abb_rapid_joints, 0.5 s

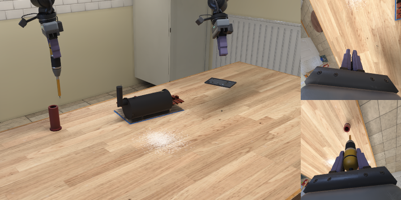R joints 85 68 -112 104 -61 -2 19, 400 -377 309, -3 11 -99, -96 -27 0, 36. L joints 66 64 -105 118 -32 -46 -154, 439 278 288, 50 -1 -86, -86 8 -50, 8. Torso joints 665. Base. Camera 1750 -234 647, -91 15 -38, 16 99 -1
T_ROB_R: MoveAbsJ [84.5,67.6,-112.3,104.2,-61.3,-2.2,19.4], vmax, fine, tool0;
T_ROB_R: g_MoveTo 35.9;
T_ROB_L: MoveAbsJ [65.6,64.1,-105.3,118.4,-31.9,-45.9,-153.5], vmax, fine, tool0;
T_ROB_L: g_MoveTo 8.0;
Set_torso [665.1];
Set_base [0.0,0.0,0.0];

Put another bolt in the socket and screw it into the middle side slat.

T_ROB_R: MoveAbsJ [84.6,67.6,-112.3,104.2,-61.5,-2.1,19.5], vmax, fine, tool0;
T_ROB_R: g_MoveTo 0.0;
T_ROB_L: MoveAbsJ [65.6,64.1,-105.3,118.4,-31.6,-45.9,-153.7], vmax, fine, tool0;
T_ROB_L: g_MoveTo 9.0;
Set_base [-0.7,0.8,0.2];
